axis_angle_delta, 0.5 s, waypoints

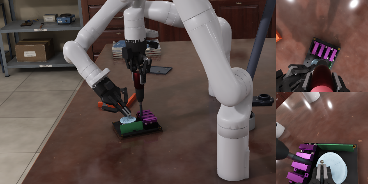R 428 6 831, -66 34 -67, 72 55 -43, 2. L 369 4 968, -1 -3 -100, -71 71 -1, 38. Camera 175 1571 1524, 12 -92 -36, -99 -10 -7

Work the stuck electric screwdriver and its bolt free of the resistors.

right position: 0.1 -0.2 -0.2; rotation: -0.85 -0.52 -0.07 0.3; gripper: 0.0
left position: 0.0 0.1 0.7; rotation: 0.93 -0.08 0.36 0.3; gripper: 2.8
